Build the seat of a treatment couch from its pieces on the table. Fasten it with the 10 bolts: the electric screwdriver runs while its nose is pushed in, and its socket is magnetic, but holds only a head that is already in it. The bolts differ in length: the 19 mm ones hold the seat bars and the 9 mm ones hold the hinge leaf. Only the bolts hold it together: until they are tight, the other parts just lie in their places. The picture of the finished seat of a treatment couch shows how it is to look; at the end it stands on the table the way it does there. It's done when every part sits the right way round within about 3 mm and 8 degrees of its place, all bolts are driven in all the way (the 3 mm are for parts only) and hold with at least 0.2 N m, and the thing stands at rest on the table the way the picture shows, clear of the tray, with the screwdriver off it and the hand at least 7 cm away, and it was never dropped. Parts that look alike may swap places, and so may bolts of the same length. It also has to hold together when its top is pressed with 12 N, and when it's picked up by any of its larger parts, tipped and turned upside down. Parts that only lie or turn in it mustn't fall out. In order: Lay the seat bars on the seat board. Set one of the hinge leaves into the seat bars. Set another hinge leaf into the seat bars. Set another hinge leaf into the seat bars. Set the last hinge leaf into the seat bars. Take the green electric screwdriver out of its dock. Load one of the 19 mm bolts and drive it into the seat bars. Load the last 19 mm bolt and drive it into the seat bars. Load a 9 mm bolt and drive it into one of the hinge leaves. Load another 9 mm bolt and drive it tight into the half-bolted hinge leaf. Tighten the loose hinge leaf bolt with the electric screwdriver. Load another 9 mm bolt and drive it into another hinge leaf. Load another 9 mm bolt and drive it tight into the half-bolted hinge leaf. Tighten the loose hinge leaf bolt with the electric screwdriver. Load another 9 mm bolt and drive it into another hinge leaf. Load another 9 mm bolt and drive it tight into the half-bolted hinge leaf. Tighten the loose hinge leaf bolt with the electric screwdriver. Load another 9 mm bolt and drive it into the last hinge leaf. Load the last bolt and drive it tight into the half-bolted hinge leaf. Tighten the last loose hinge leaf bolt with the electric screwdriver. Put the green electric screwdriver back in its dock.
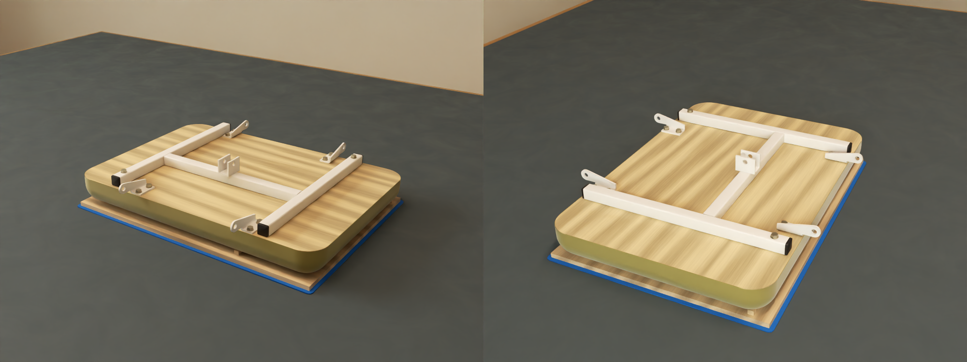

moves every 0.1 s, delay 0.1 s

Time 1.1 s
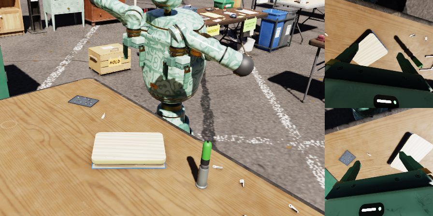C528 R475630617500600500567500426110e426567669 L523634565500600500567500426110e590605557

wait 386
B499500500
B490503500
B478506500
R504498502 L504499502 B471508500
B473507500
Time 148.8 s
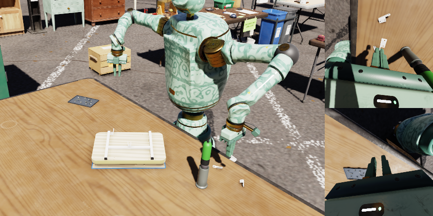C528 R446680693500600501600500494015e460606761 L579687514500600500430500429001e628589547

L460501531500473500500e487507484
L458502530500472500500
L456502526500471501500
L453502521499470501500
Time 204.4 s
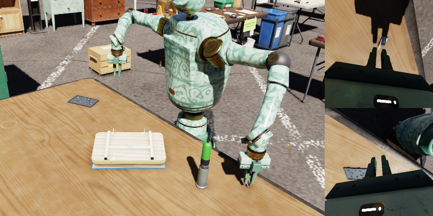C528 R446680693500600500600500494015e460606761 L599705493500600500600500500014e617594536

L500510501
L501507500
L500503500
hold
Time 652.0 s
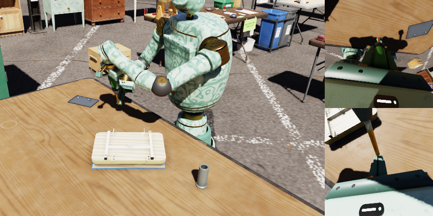C528 R457692622484567427402501522002e482673731 L453660609508593537429480567033e509633557

hold
R500499500
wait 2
L501500501
L501500501500498500500
L501500501499497499500
L501500501499496498500
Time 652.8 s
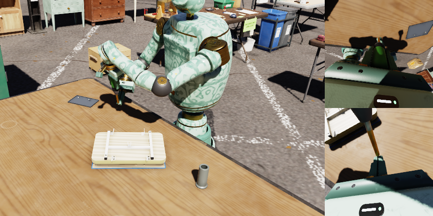C528 R456692622484567428402501522002e481673731 L453660610508593537428480567033e509633557

L500500501500496498500
L501500501500495498500
L501500501500495498500
L501500501500496498500
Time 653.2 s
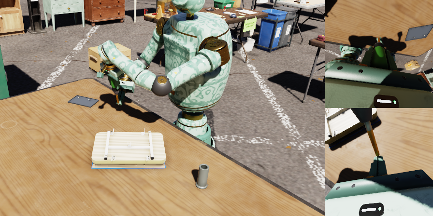C528 R456692622484567428402501522002e481673731 L453661610508593536424482562033e509633557

L501500501500496498500
L500499500500496499500
L500499500500496499500
L500499500500497499500
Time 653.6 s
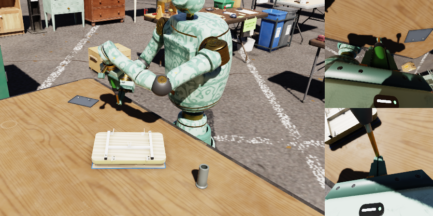C528 R456692622484567428402501522001e481673731 L454661610508593537420484558033e509632556

hold
hold
hold
hold
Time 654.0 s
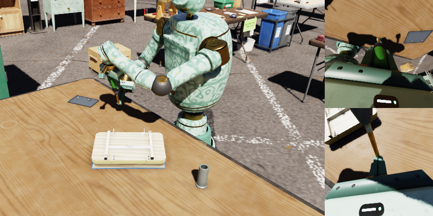C528 R456692622484567427402501522001e481673731 L453661610509593537418486556033e509632556

hold
hold
R501500500500500500514
R501500500500500500513
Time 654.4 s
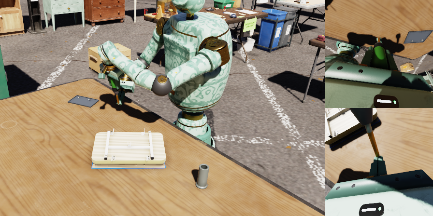C528 R456692622484567427402501522001e481673731 L453661610509593537418486556033e509632556

hold
hold
R501498502 L501497499499499500500
R502491509 L501492493498499500500
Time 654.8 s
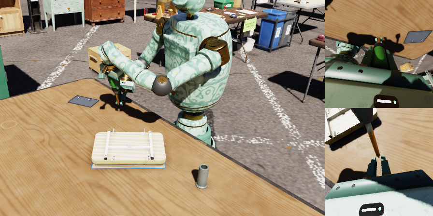C528 R457692622484567427402501522014e482673731 L453661610508593537418485555033e509632556

R501485518501501499500e499493514 L501489483497497500500
R492484529505506493500 L501493468493493499500
R481489535509511487500 L502499455488489499500
R468497535513517482500 L503503447486487500500
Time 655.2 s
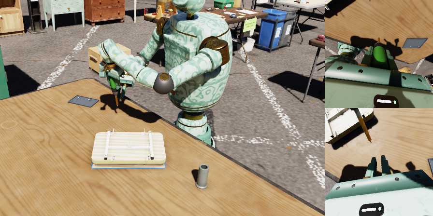C528 R455687631485571431404506528014e480669736 L454658600507595530414490550033e510628552

R459505533516522479500 L503503445485486500500
R454508533517524479500e470480494 L503503446486486501500e515494482
R453508534518526481500 L502503449487487501500
R455508534518527483500 L502504456489489502500
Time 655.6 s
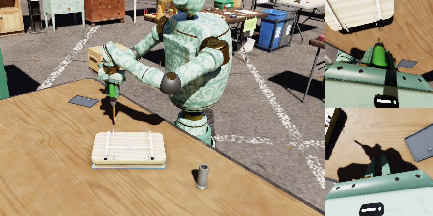C528 R437689645490588453422522558014e468660737 L455660577501599510406498533033e517624543

R456509533519528485500 L502504465491492502500
R458514533520528487500 L501506477495495501500
R461520532520528489500 L501507487
R468523527518525492500 L500504495
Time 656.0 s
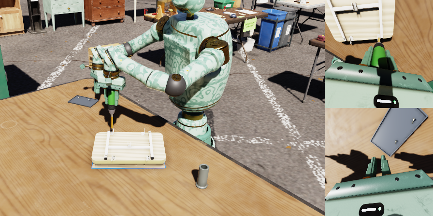C528 R419694659497598482457514589014e457652732 L455663564499600500403499523033e521624539

R476523520515521496500 L500500499
R487521512509512499500
R495517505504505500500
R500510501
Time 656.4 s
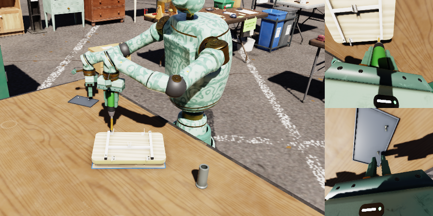C528 R410704666501600500481500598014e453650725 L455664563499600500403500523033e522625539

hold
hold
hold
L501499500
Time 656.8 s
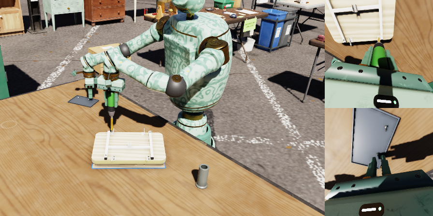C528 R410705666500600501481499598014e454651724 L455664563499600500403499523033e522625539

hold
hold
hold
hold
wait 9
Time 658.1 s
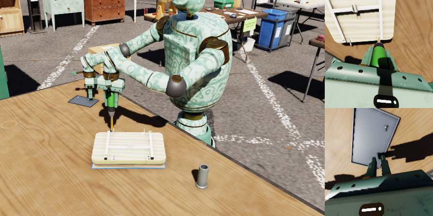C528 R410705666500600501481499598014e454651724 L455664563499600500403499523033e522625539

hold
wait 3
L500499500
L500500499
L500502498
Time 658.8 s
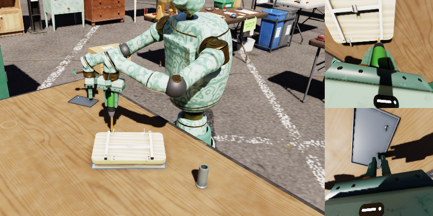C528 R410705666500600501481499598014e454651724 L455664563499600500403499523033e522625539

L500502497
L500502498
L500502499
hold
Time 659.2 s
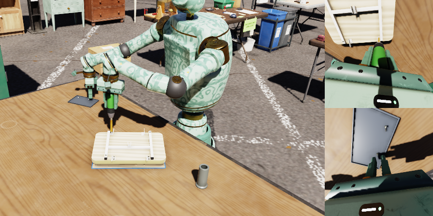C528 R410705666500600501481499598014e454651724 L455666562499600500403499523033e522626539

L501501500
hold
L501500501
L500499501
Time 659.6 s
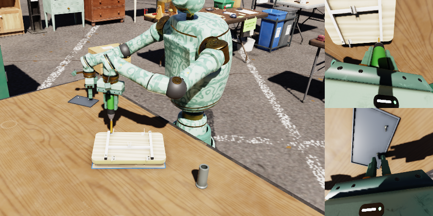C528 R410705666500600501481499598014e454651724 L455667562499600500403499523033e522627539

hold
L500499500
hold
L501499500
L501499500
L501500500
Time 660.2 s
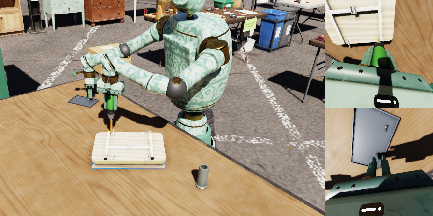C528 R410705666500600501481499598014e454651724 L455667562499600500403499523033e522627540

hold
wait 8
L501500501
L501501501
hold
